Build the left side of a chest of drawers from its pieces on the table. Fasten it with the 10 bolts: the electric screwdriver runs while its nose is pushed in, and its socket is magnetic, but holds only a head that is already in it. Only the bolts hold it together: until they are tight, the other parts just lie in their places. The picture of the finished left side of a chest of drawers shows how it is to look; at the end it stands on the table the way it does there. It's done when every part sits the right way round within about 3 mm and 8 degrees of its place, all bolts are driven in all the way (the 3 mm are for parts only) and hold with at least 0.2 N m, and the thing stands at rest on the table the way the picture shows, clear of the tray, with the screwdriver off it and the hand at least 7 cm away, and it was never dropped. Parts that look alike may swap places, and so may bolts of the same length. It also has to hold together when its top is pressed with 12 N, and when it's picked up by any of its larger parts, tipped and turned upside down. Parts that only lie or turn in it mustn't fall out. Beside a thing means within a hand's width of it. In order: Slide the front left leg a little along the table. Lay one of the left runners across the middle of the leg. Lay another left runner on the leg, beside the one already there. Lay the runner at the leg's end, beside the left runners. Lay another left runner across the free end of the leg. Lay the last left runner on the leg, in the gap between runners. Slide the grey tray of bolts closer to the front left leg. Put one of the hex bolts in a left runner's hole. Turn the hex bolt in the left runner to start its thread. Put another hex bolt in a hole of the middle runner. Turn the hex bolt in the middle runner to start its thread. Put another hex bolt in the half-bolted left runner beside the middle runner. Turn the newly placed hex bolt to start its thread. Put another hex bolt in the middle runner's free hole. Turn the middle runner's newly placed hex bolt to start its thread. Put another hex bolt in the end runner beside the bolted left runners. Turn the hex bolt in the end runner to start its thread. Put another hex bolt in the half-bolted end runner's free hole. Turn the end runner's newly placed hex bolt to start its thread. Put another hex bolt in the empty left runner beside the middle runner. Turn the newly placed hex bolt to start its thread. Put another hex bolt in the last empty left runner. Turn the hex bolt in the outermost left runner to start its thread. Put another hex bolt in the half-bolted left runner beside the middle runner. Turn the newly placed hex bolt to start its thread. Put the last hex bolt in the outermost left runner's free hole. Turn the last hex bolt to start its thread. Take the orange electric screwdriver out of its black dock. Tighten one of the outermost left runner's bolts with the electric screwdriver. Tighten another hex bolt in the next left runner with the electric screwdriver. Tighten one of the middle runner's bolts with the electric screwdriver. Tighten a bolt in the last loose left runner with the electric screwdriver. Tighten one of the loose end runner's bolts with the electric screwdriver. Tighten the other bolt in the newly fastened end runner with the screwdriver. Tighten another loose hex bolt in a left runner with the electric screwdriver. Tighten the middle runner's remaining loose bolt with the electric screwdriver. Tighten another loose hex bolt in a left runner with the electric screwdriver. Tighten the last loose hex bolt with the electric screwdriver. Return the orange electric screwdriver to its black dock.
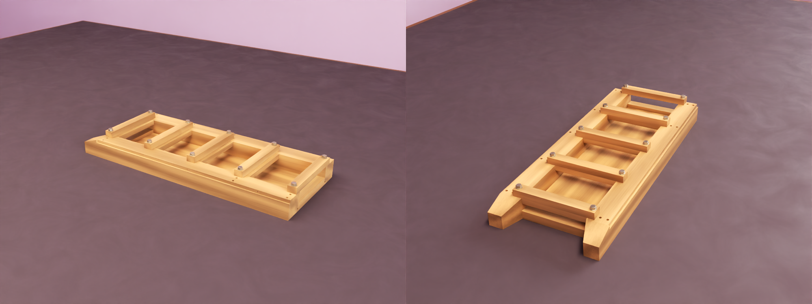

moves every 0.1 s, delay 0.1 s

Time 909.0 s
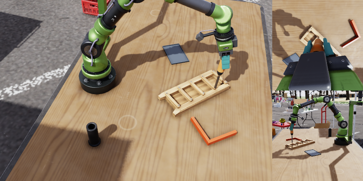C548 R595677452529595492492494401039e504601463

R489504517486500493500
R488506519485500492500
R487507519485500491500
R487508518487500492500
